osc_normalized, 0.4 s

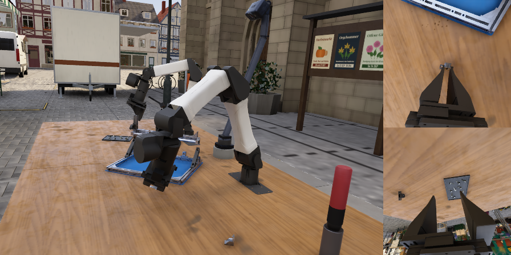R 306 -403 116, 32 -11 -94, 33 94 0, 56. L 411 302 45, 12 -40 -91, -84 44 -31, 12. Camera 655 1112 408, -39 -90 -21, -92 39 5

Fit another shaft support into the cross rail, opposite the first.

[0.000, 0.000, 0.000, 0.000, 0.000, 0.000, -0.50, -0.058, -0.206, 0.007, -0.262, 0.323, 0.084, 0.80]
